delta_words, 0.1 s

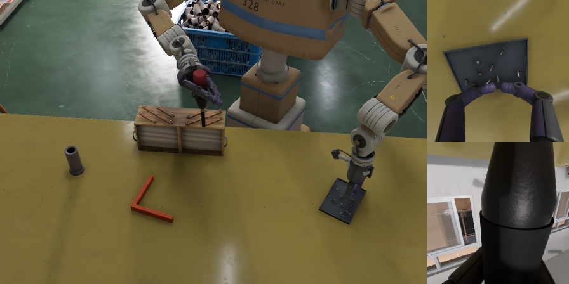R -11 678 838, 29 3 -96, 96 -8 28, 0, tips 0 24 143, 0 31 158. L 430 991 791, 7 100 -5, 64 -1 77, 6, tips 0 11 130, 0 -11 131. Base. Camera 1781, 1 70 71, 100 -1 0

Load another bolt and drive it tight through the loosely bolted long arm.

R left 4 up 13 near 15 tipnear 3 tipleft 3t505537461i495438478 L down 1 tipaway 0 open 1t500500500i500500500 B500500500
